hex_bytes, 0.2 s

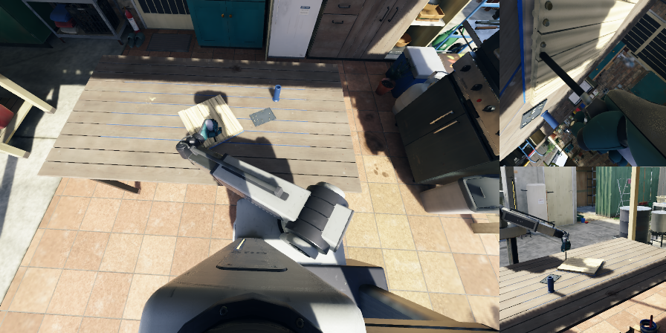R -140 744 513, 95 7 30, -30 21 93, 0, tips 35 65 102, 18 32 75, 5 29 74, -8 26 68, -20 27 69. Base. Camera 884, 0 93 36, 100 0 0

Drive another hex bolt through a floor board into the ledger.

7F682B80C7927EC7FFFFF800800800800800800800800800800800800800800800800800800
